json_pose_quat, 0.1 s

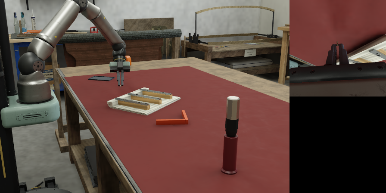R 496 140 55, -14 -49 -86, 97 -25 -1, 6. Base. Camera -25 -1586 496, 34 90 -28, 93 -36 -2
{"arm": {"position": [0.496, 0.140, 0.055], "rotation": [0.155, 0.762, 0.593, -0.210], "gripper": 0.006}, "base": [0.000, 0.000, 0.000]}

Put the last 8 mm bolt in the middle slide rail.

{"arm": {"position": [0.498, 0.124, 0.065], "rotation": [0.185, 0.738, 0.606, -0.234], "gripper": 0.000}}
